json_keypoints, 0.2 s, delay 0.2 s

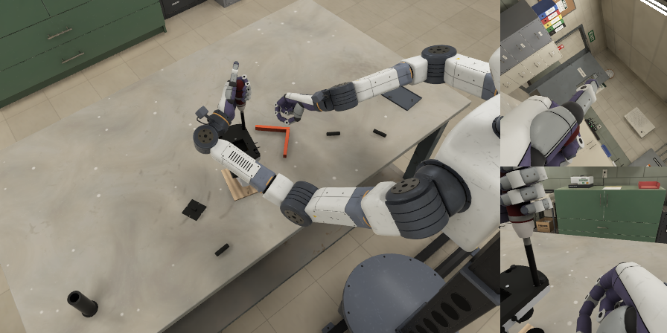R 590 152 216, 14 65 -75, 99 -2 16, 0, tips 18 41 106, 19 52 107, 6 44 68, -10 42 60, -21 40 55. L 625 202 383, -35 -92 19, -93 32 -15, 0, tips 69 -93 79, 22 -38 76, 5 -34 70, -11 -29 62, -29 -42 73. Base. Camera -72 686 1165, 49 -30 -81, -59 -80 -6
{"right": {"points": [573.7, 74.9, 306.0, 580.4, 152.5, 214.2, 600.1, 152.1, 217.5], "thumb": [17.6, 41.5, 105.8], "index": [19.1, 52.5, 107.1], "middle": [6.0, 43.8, 67.7], "ring": [-9.7, 41.8, 60.0], "little": [-20.9, 40.4, 54.7]}, "left": {"points": [666.3, 312.1, 360.3, 615.3, 205.2, 381.8, 634.0, 198.7, 384.8], "thumb": [69.2, -93.2, 78.9], "index": [21.5, -38.3, 75.7], "middle": [5.0, -33.7, 69.6], "ring": [-10.8, -29.4, 62.4], "little": [-28.6, -42.5, 72.9]}, "base": [0.0, 0.0, 0.000]}

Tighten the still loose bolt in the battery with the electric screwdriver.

{"right": {"points": [573.9, 74.9, 305.8, 580.5, 152.5, 214.0, 600.3, 152.1, 217.3], "thumb": [17.5, 42.1, 105.6], "index": [19.2, 52.0, 106.4], "middle": [5.9, 43.9, 68.0], "ring": [-9.7, 41.7, 59.4], "little": [-20.6, 40.4, 54.8]}, "left": {"points": [667.0, 314.4, 360.3, 616.0, 207.5, 381.8, 634.7, 201.0, 384.8], "thumb": [63.6, -95.9, 79.6], "index": [21.6, -38.6, 72.5], "middle": [5.4, -36.2, 63.8], "ring": [-11.9, -31.9, 58.3], "little": [-28.7, -42.8, 71.5]}}
